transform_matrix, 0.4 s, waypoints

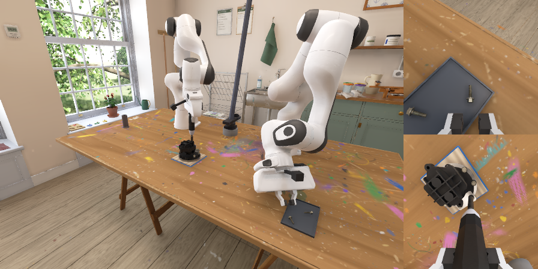R 377 -41 960, 0 0 -100, -62 -78 0, 30. L 555 482 811, 55 45 -71, 64 -77 0, 16. Camera 1137 532 1252, -77 -52 -37, -56 83 0
right matrix: 0.784 -0.621 0.002 0.377 -0.621 -0.784 -0.004 -0.041 0.003 0.002 -1.000 0.960; gripper: 0.030
left matrix: 0.544 0.635 0.548 0.555 0.451 -0.772 0.447 0.482 0.707 0.004 -0.707 0.811; gripper: 0.016

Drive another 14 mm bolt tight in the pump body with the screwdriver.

right matrix: 0.784 -0.621 -0.002 0.376 -0.621 -0.784 0.002 -0.041 -0.003 -0.001 -1.000 0.954; gripper: 0.000
